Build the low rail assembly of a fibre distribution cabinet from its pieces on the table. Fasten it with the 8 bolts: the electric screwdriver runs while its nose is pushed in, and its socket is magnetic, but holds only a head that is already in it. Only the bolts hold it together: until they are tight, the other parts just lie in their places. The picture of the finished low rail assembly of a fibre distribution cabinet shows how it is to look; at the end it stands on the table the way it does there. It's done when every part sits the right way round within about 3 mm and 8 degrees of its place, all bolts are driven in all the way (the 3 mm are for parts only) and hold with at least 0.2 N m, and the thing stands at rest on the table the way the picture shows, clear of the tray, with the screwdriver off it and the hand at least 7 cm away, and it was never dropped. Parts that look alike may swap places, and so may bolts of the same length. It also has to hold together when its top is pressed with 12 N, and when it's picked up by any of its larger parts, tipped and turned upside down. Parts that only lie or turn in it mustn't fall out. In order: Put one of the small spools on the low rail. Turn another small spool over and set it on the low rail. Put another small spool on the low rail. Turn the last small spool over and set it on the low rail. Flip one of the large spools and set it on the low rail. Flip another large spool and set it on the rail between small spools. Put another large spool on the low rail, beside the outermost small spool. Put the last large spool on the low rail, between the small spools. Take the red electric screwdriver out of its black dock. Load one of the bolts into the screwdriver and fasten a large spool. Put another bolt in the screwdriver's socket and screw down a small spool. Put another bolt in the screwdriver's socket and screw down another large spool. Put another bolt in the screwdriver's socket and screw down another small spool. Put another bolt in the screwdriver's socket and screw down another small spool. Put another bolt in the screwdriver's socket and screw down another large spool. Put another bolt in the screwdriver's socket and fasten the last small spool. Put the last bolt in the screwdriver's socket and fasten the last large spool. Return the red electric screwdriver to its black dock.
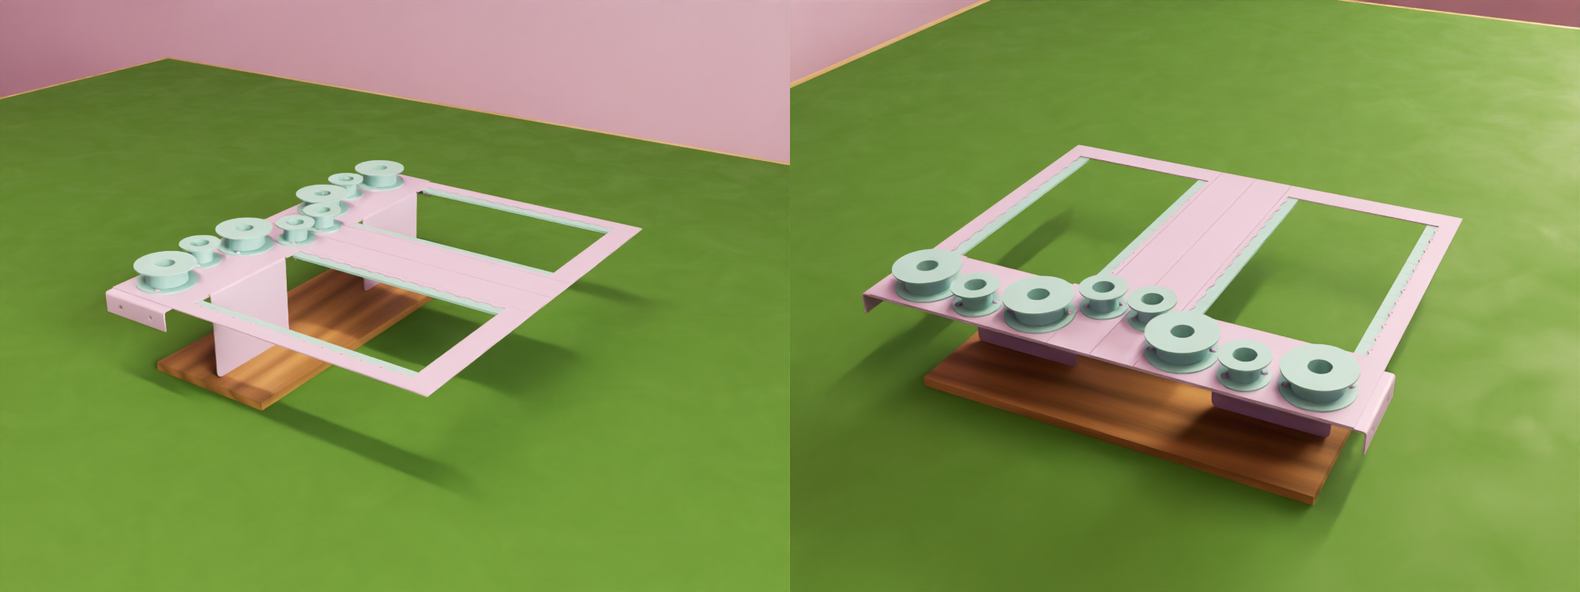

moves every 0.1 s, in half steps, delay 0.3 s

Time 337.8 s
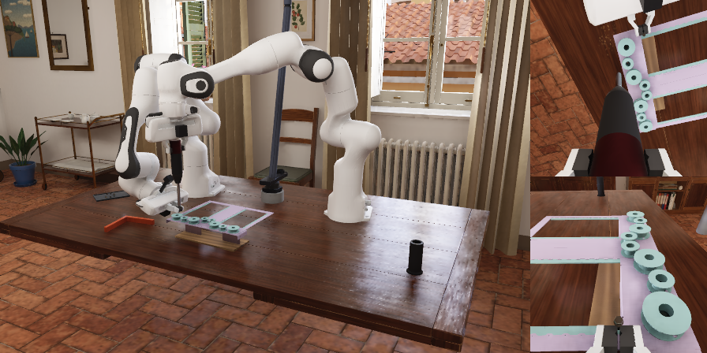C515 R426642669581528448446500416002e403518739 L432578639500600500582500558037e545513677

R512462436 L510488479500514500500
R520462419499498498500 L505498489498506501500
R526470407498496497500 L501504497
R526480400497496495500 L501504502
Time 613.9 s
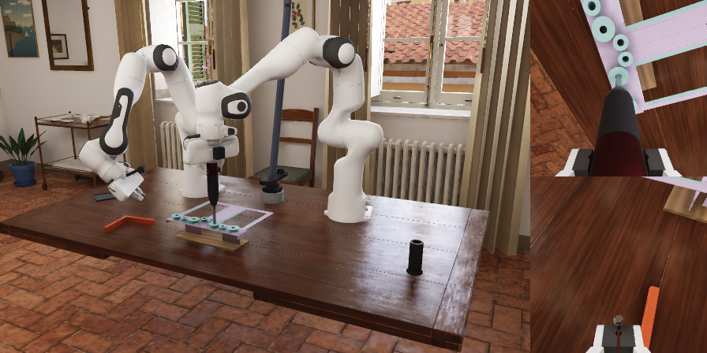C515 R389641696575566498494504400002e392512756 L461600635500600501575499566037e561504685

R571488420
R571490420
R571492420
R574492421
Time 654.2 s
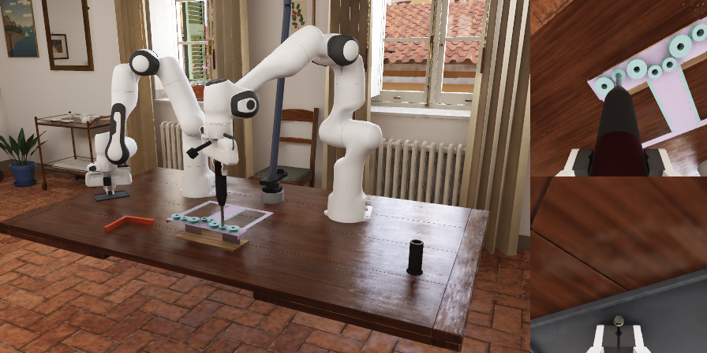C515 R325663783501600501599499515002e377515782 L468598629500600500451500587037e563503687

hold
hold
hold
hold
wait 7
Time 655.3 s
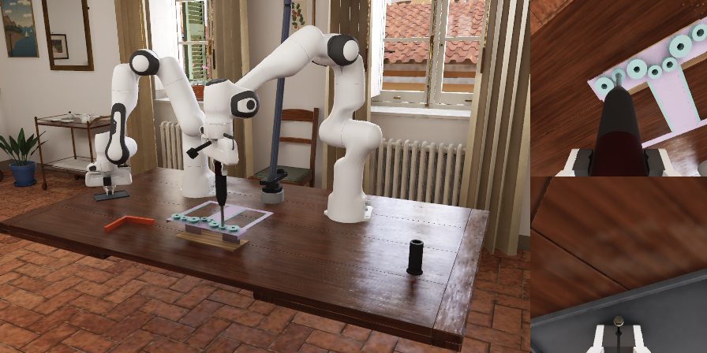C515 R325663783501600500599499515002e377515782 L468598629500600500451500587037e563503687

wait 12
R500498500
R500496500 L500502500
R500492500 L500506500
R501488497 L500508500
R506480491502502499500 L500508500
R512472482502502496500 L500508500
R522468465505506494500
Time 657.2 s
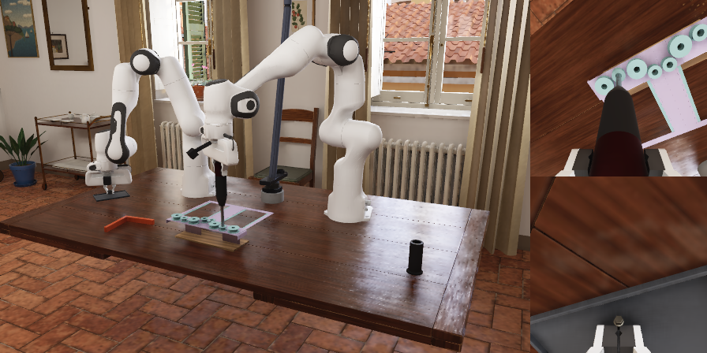C515 R325662783500600500599500515002e379514782 L468598629500600500451500587037e563503687

R533468449510510490500
R545472431514512488500
R552476419514514485500 L500508500
R557482413516514484500
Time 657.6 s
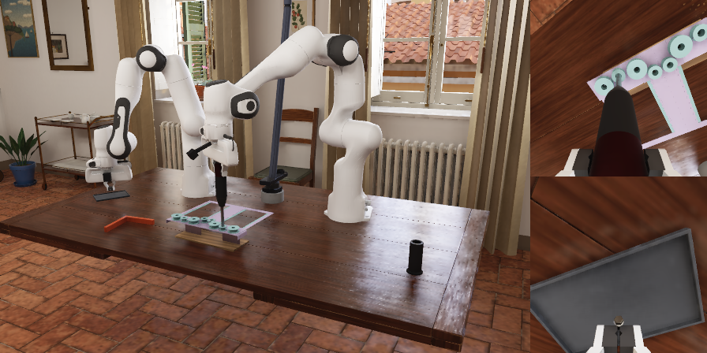C515 R330655776505600504599495510002e387509777 L468599629500600500451500587037e563503687

R560484411516514484500
R560486411517514486500
R560488411517514486500
R562488410517514486500
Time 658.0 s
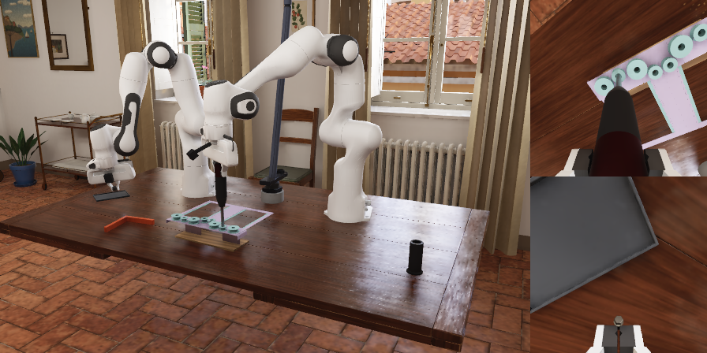C515 R344651756517597516599483496002e396506772 L468599629500600500451500587037e563503687

R563488411517514486500
R563488411518514488500
R563488411518514488500 L501508502
R563488411518512488500
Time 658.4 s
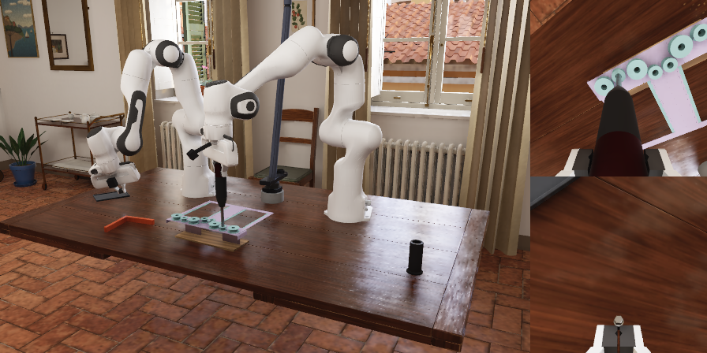C515 R355648739526593525596477484002e400505766 L468599629500600500451500587037e563503687

R566488412518512488500
R566488412519514489500 L500506500
R566488412519514489500
R567488413519512489500
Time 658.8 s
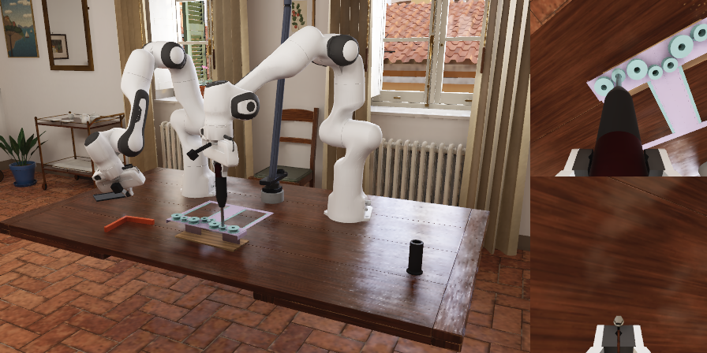C515 R369646721536587535592473471002e401508758 L468599629500600500451500587037e563503687

R570488414519512489500
R570488414519512489500
R568490415521512488500 L500508500
R569490417521510488500
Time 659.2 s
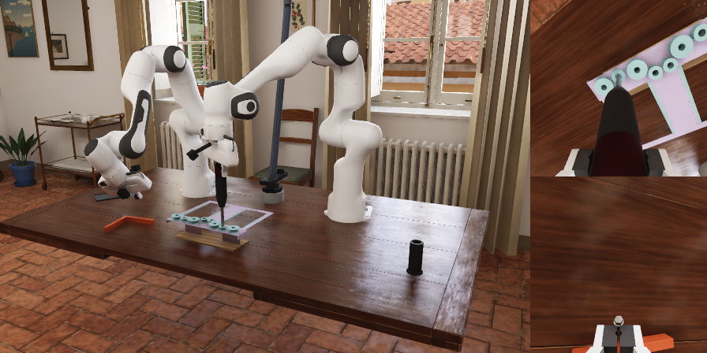C515 R383643703545578543587473458002e401512749 L468599629500600500451500587037e563503687

R572488417520510491500
R572488417520510491500
R572488417522510490500
R573490419523510491500
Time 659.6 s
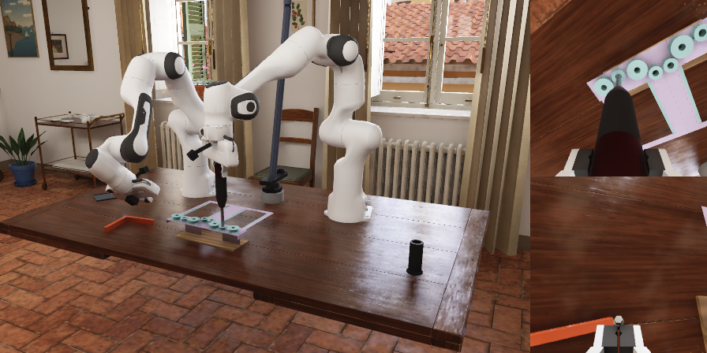C515 R398640685553568551581476447002e401519738 L468599629500600500451500587037e563503687

R573488419523510491500
R574490421523510491500
R573492422523510491500
R575494422523508491500
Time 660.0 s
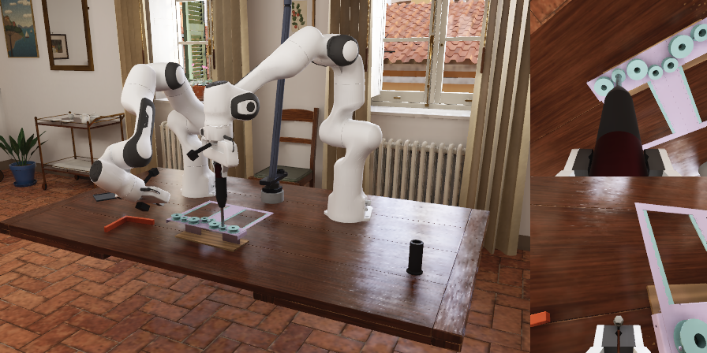C515 R413637668560556557576482438002e401530726 L468599629500600500451500587037e563503687

R577496421523508491500
R577502424523508491500
R577510428523506491500
R569516441520506494500
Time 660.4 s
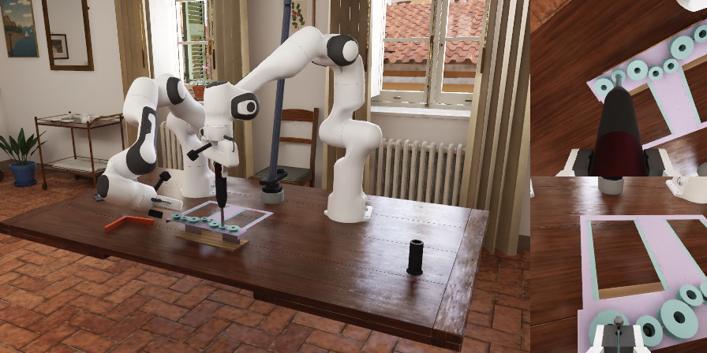C515 R429636651566543562572491431002e403546715 L468599629500600500451500587037e563503687

R561520458517504493500
R548522477511504495500
R537526494507504496500
R524522503
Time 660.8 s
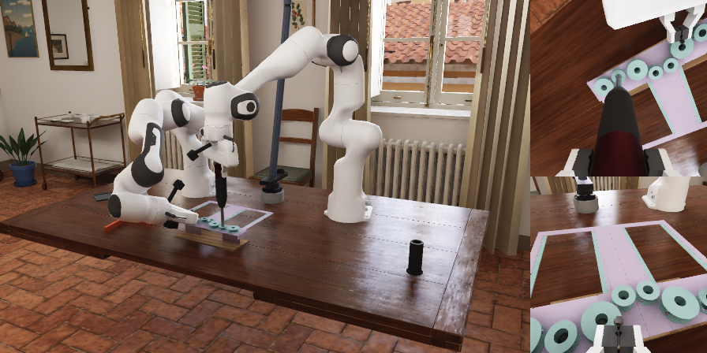C515 R444638639569531565569499428002e408568707 L468599629500600500451500587037e563503687

R514520510
R507516507
R501514502
R500512500
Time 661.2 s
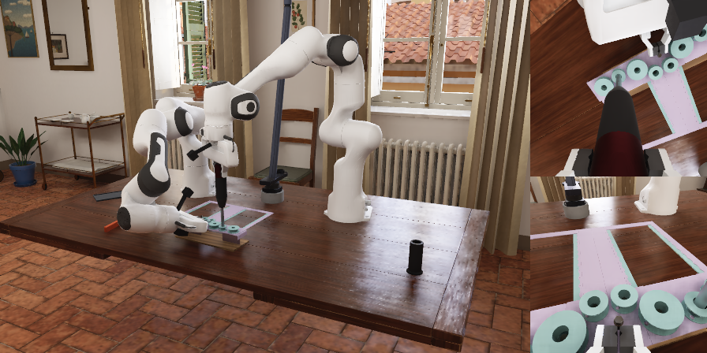C515 R450643639570528565568500427002e410572706 L468599629500600500451500587037e563503687

R500510500
R500506500
hold
R500508500
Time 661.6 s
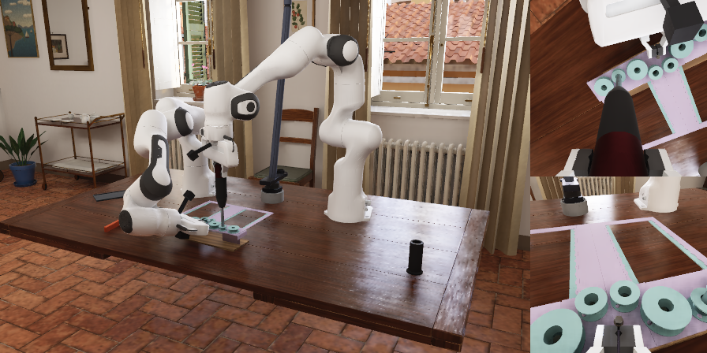C515 R450645640571528565568500427002e410573706 L468599629500600500451500587037e563503687

hold
hold
hold
Re491506501
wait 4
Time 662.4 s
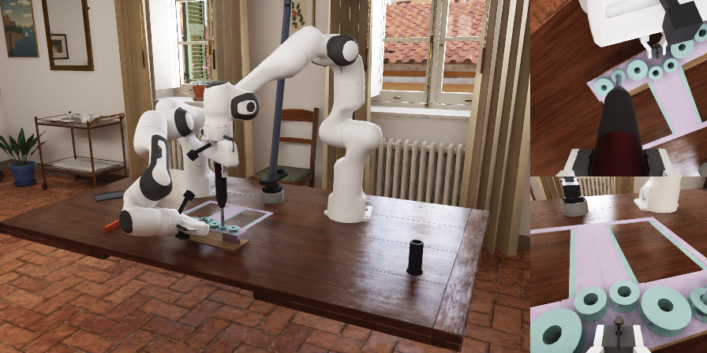C515 R450645639570528565568499427002e409573706 L468599629500600500451500587037e563503687

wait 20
L501502502
L499496503
L498488501
L500482500500500500500
L500474500
L500472500
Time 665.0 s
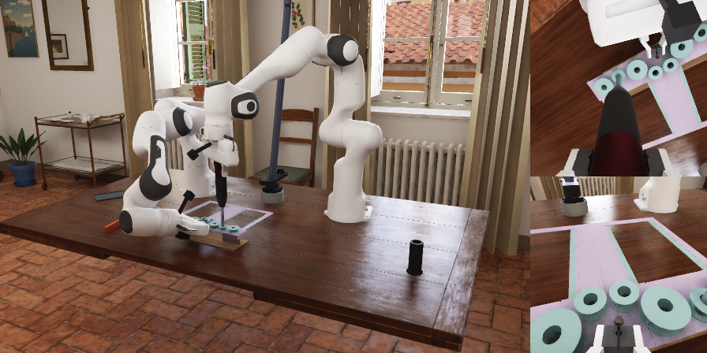C515 R450645639571528565568499427002e409573706 L468599630500600499451500587037e563503687

R498506501 L500480500
R500502500 L500484500
R499496498
R498492497 L499492498
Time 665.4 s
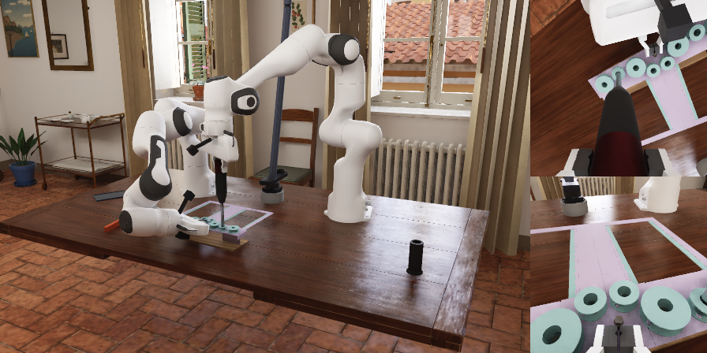C515 R450645639571528565568499427002e409573706 L468595630500600500451500587037e564502689

R495486496 L497492499
R495482496 L494482499500502500500
R491480494500504500500 L490466500500506500500
R489478491500512500500 L480444499500510500500
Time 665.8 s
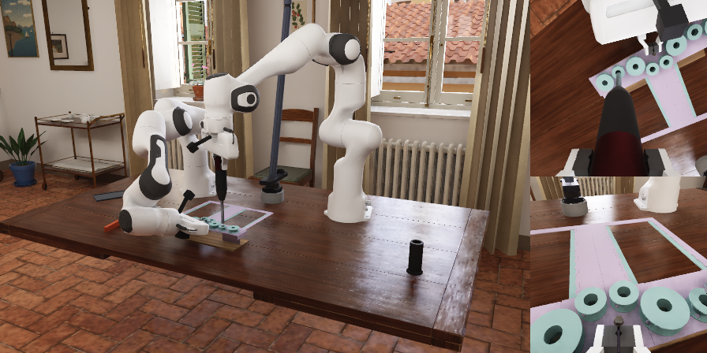C515 R450644639571528565568500427002e409572707 L468593630500600500451500587037e565502689

R485476488498526501500 L468424500500514500500
R485472488497542502500 L458414502500520500500
R481470486497556502500 L446414503500524500500
R477474487498566501500 L437424504500524500500
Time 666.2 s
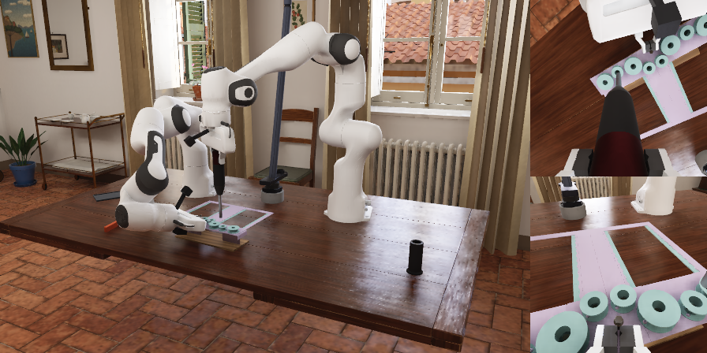C515 R448639637576528558561500421002e405566708 L464582629500600500457500590037e564502689

R477480487498572501500 L431444501500524500500
R477484487499574498500 L426466502500522500500
R475488488499574496500 L425494503500518500500
R472492490500570493500 L432514503499512503500
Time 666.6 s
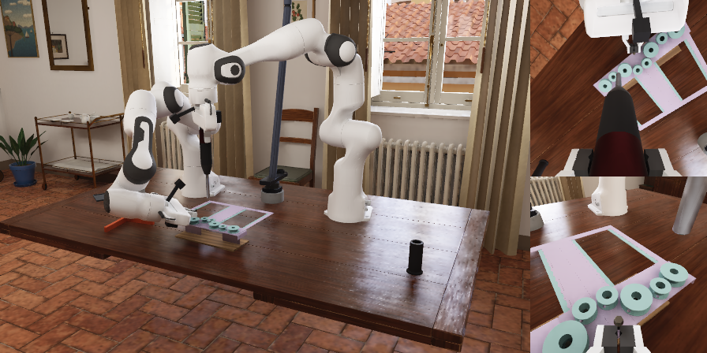C515 R444633634594529518519499402002e399544718 L452566630500600500474500597037e558505685

R476492490500562493500 L447528500
R481492489500550493500 L465530502
R486494493499534496500 L484524501500500500500
R489496498501520497500 L494514502
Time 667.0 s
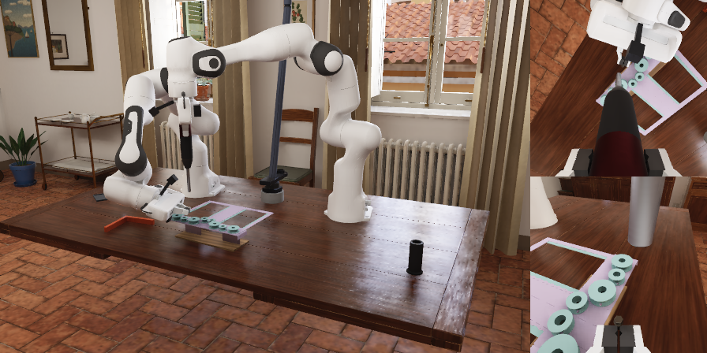C515 R439631632593525475474498403002e397531728 L439568630500600500484500599037e548512678

L500506500
L500502500
R500500500500500500500
hold
